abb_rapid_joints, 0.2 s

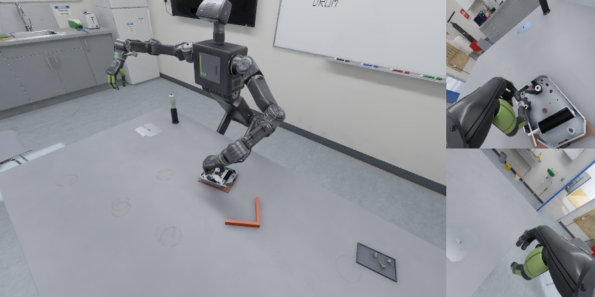R joints 68 81 -55 109 83 -67 13, 467 -378 243, 0 0 -100, 97 25 0, 37, tips 15 21 124, 24 73 125, 6 73 125, -10 40 66, -21 39 59. L joints 41 56 -35 67 100 -82 -79, 485 390 53, 1 -3 -100, -26 97 -3, 4, tips 18 -34 106, 19 -60 108, 6 -45 63, -10 -43 56, -22 -42 51. Torso joints 385. Base. Camera 945 834 714, -59 -50 -63, -66 75 2
T_ROB_R: MoveAbsJ [68.4,81.1,-55.3,109.0,83.2,-67.3,12.9], vmax, fine, tool0;
T_ROB_R: g_MoveTo 36.6;
T_ROB_R: Set_thumb [15.3,21.0,124.2];
T_ROB_R: Set_index [23.9,72.5,125.0];
T_ROB_R: Set_middle [6.1,72.6,125.1];
T_ROB_R: Set_ring [-9.9,40.0,66.0];
T_ROB_R: Set_little [-21.4,39.5,59.3];
T_ROB_L: MoveAbsJ [41.3,55.9,-35.2,67.3,100.2,-81.6,-79.2], vmax, fine, tool0;
T_ROB_L: g_MoveTo 3.7;
T_ROB_L: Set_thumb [18.2,-33.8,106.1];
T_ROB_L: Set_index [18.6,-60.3,107.7];
T_ROB_L: Set_middle [6.3,-44.8,62.5];
T_ROB_L: Set_ring [-9.8,-42.7,55.7];
T_ROB_L: Set_little [-21.8,-41.7,50.9];
Set_torso [384.6];
Set_base [0.0,0.0,0.0];

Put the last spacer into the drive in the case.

T_ROB_R: MoveAbsJ [68.4,81.2,-55.3,109.1,83.3,-67.3,12.9], vmax, fine, tool0;
T_ROB_R: Set_thumb [15.4,20.4,124.2];
T_ROB_R: Set_index [23.5,73.4,125.8];
T_ROB_R: Set_middle [6.0,72.6,125.1];
T_ROB_R: Set_ring [-9.9,39.9,65.6];
T_ROB_R: Set_little [-21.3,39.5,58.9];
T_ROB_L: MoveAbsJ [40.6,54.6,-35.3,65.9,99.5,-80.1,-80.5], vmax, fine, tool0;
T_ROB_L: g_MoveTo 0.2;
T_ROB_L: Set_thumb [18.9,-39.7,103.5];
T_ROB_L: Set_index [19.4,-54.7,105.1];
T_ROB_L: Set_middle [6.3,-44.6,63.2];
T_ROB_L: Set_ring [-9.9,-42.1,56.2];
T_ROB_L: Set_little [-21.2,-41.0,51.2];
Set_base [0.0,0.1,0.0];
